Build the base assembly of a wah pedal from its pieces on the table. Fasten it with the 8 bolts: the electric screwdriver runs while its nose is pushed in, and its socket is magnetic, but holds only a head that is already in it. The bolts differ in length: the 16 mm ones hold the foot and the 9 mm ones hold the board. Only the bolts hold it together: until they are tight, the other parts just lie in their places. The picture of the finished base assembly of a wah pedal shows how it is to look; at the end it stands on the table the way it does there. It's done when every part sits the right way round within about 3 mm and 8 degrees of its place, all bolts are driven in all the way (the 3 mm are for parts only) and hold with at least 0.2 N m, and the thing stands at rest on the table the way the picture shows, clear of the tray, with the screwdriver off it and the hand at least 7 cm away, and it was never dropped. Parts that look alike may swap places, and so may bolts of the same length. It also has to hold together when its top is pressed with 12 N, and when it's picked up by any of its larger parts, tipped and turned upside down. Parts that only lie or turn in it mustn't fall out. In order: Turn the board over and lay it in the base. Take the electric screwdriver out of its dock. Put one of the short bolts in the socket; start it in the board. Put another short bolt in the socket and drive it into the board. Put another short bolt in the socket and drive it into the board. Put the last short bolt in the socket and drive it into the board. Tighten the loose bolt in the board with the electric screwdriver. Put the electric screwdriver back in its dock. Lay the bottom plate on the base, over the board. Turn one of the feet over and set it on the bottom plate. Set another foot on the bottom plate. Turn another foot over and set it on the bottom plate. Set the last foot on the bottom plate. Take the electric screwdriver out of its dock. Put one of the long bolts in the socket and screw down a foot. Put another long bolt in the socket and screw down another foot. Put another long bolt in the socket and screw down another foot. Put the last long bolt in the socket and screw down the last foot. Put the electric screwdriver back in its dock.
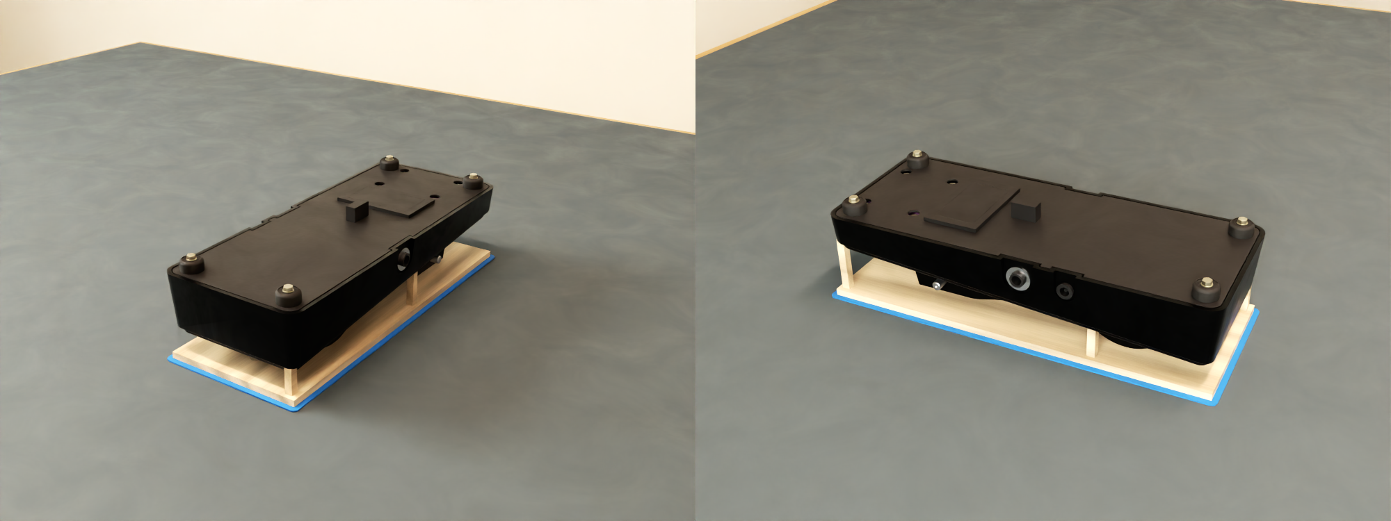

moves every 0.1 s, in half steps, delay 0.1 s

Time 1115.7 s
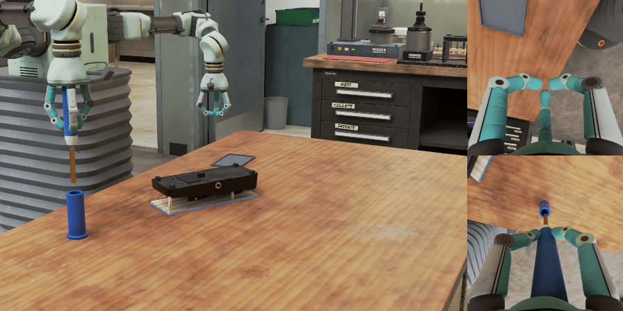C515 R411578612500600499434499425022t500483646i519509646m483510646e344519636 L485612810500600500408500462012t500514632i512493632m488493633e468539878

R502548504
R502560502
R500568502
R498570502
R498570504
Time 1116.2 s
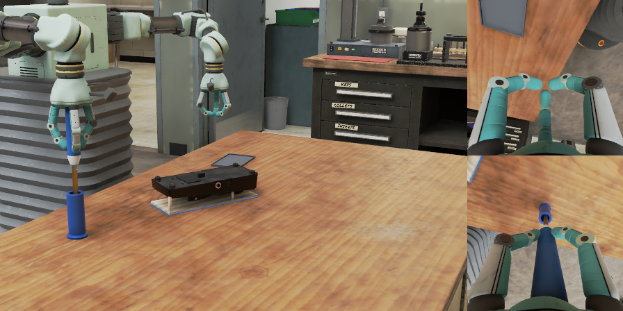C515 R411591612500600499433499425022t500483646i519509646m483510646e344524635 L485612810500600500408500462012t500514632i512493632m488493633e468539878

R498564504
R498556504
R498542502
R498528502
R498514502
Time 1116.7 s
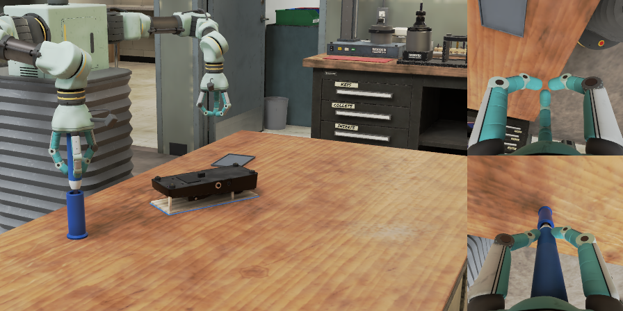C515 R411604612500600499433499425022t500483646i519509646m483510646e345530634 L485612810500600500408500462012t500514632i512493632m488493633e468539878

Rm532483476
hold
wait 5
R500498502
R500502502
R500504502
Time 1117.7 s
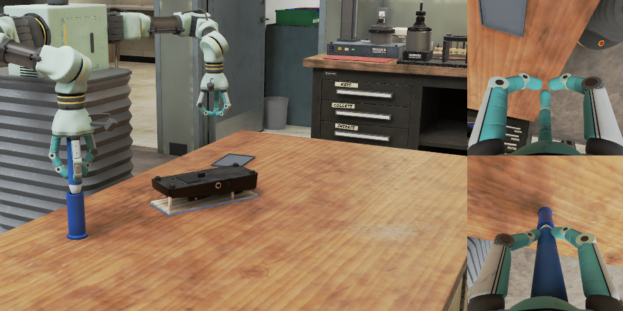C515 R411605612500600499433499425022t500483646i519509646m483510646e345530634 L485612810500600500408500462012t500514632i512493632m488493633e468539878

R500506502
R500506502
R498494502
R500492502
hold
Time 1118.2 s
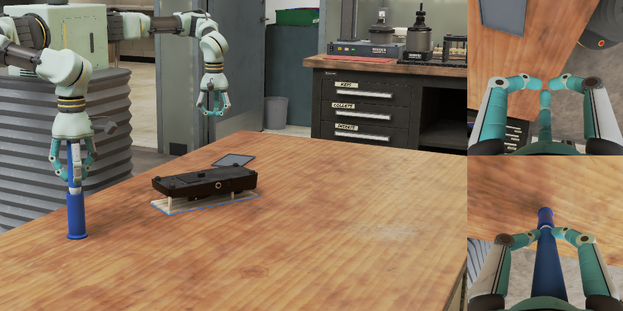C515 R411606612500600499433499425022t500483646i519509646m483510646e345531634 L485612810500600500408500462012t500514632i512493632m488493633e468539878

hold
hold
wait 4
R504496500
R506496499
R508498501i468482476
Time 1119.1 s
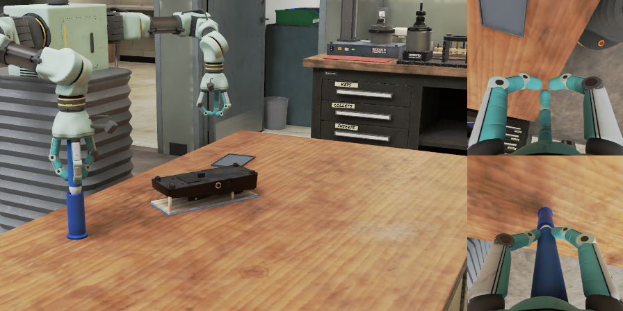C515 R411606612499600499433499425022t500483645i518510646m482510646e346531634 L485612810500600500408500462012t500514632i512493632m488493633e468539878

R506498504500500498500m533483476
R501498508
R497496508
R494496505t500523486
R492496501
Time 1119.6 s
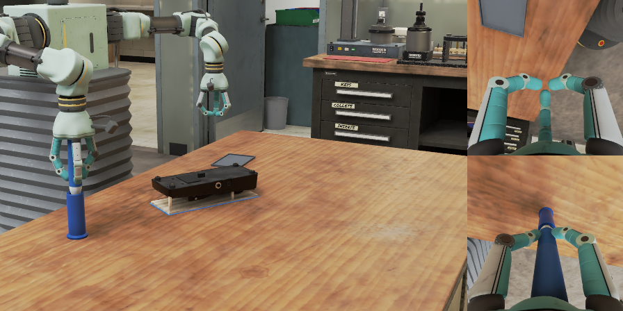C515 R411606612500600499433499425022t500484645i518510646m483510646e346531634 L485612810500600500408500462012t500514632i512493632m488493633e468539878

R492496497
R495496494
R501496492
R504498494
R508498499t500524485
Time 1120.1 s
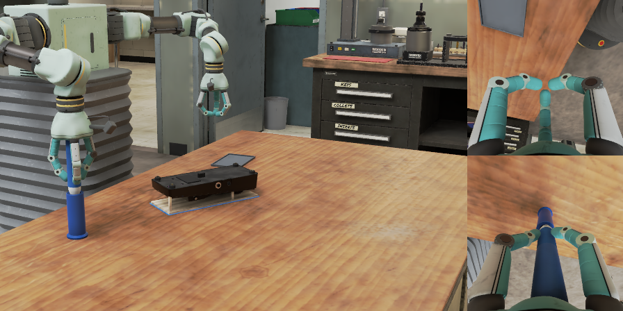C515 R411606612500600500433500425022t500483646i518509646m482510646e345531634 L485612811500600500408500462012t500514632i512493632m488493633e468539878

R510498501
R506498502
R502498502
R500498502t500524486
R500498502
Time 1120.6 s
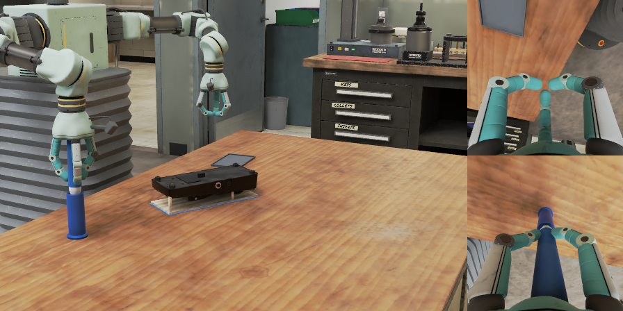C515 R411606612500600500433499426022t500484645i518510646m482510646e346531634 L485612810500600500408500462012t500514632i512493632m488493633e468539878

Ri468481476
hold
hold
Re498530498
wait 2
R502502502m534483476
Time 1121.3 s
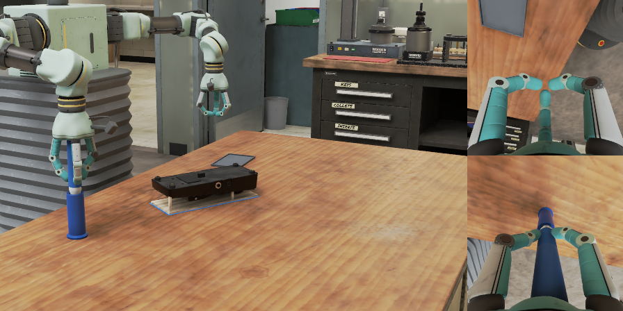C515 R411606612500600499433499426022t500484645i518510646m482510646e345535634 L485612810500600500408500462012t500514632i512493632m488493633e468540878

R502506502
R502510502
R500494500m533483476
hold
Rm534483476
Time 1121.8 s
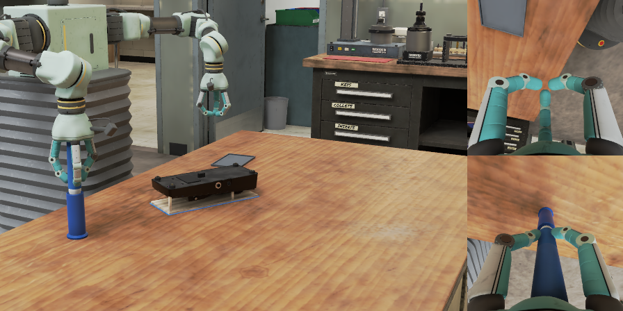C515 R411607612500600499433499426022t500484645i518509646m482510646e345535634 L485612810500600500408500462012t500514632i512493632m488493633e468540878

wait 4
R502496500t500520489i473484482m528486482
Rt500508497i489493495m512494495
Rt500499500i501500500m499500500
Rt500498500i502501500m499501500
Rt500497499i503501499m498501499
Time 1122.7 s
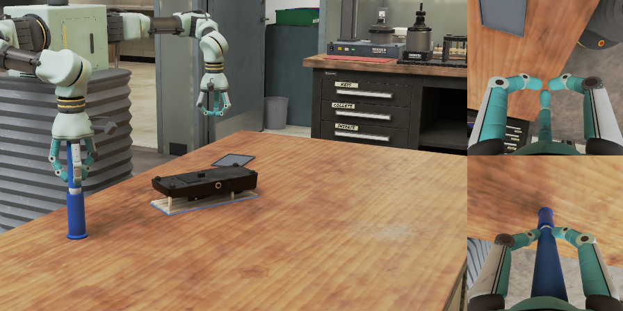C515 R411606612500600500433500425026t500482646i520510647m480511647e345535634 L485612810500600500408500462012t500514632i512493632m488493633e468540878

Rt500496499i503502499m498502499
Rt500488500i509506500m492505499
Rt500485501i510507500m488508499
Rm491505500
Ri504503500m496502500
